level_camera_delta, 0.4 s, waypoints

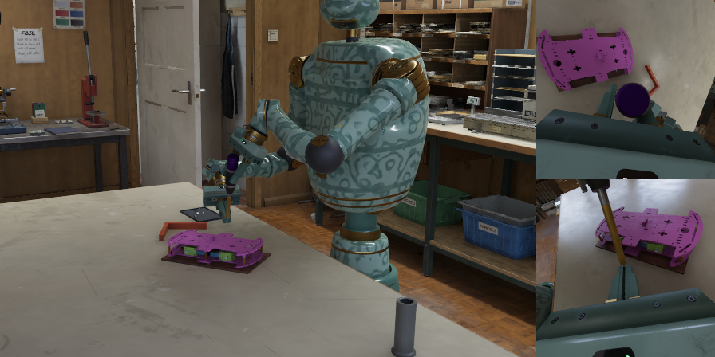R -121 557 1872, 20 50 -84, -97 0 -23, 2. L -105 410 1793, -52 86 0, -61 -37 70, 31. Base. Camera 626, 0 23 97, 100 -1 0

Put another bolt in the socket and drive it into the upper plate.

R500499500499500500498 L499500502500500500490
